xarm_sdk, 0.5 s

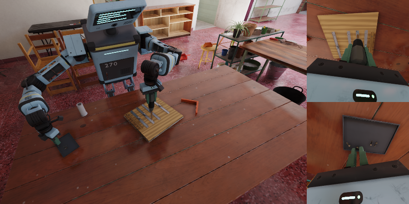R 492 -498 36, 0 0 -100, 72 69 0, 10. L 576 79 213, 0 -1 -100, 1 -100 1, 34. Base. Camera 1179 -157 766, -70 29 -66, 40 91 -3
right.set_servo_cartesian([492.0, -497.7, 36.0, 179.9, 0.1, 133.5])
right.set_gripper_position(79)
left.set_servo_cartesian([576.1, 79.3, 212.7, 179.5, 0.1, 0.6])
left.set_gripper_position(260)
base.move(0.0, 0.0, 0.0)

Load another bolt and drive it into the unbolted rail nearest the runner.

right.set_servo_cartesian([489.3, -493.4, 16.3, 179.9, 0.1, 133.0])
left.set_servo_cartesian([575.4, 80.3, 198.9, 179.5, 0.1, 0.6])
left.set_gripper_position(0)
base.move(0.0, -0.2, 0.0)
